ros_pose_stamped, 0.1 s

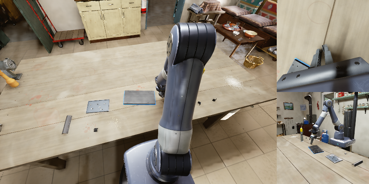R 431 -177 33, 12 -32 -94, -86 -50 6, 14. Base. Camera 14 134 689, 60 -16 -78, -25 -97 0
pose: {position: {x: 0.4315, y: -0.1769, z: 0.0331}, orientation: {x: 0.856, y: -0.487, z: 0.134, w: 0.113}}
gripper: {position: 0.0136}
base: {forward: 0.0000, left: 0.0000, turn_left: 0.000}

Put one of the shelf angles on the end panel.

pose: {position: {x: 0.4325, y: -0.1798, z: 0.0252}, orientation: {x: 0.856, y: -0.487, z: 0.134, w: 0.113}}
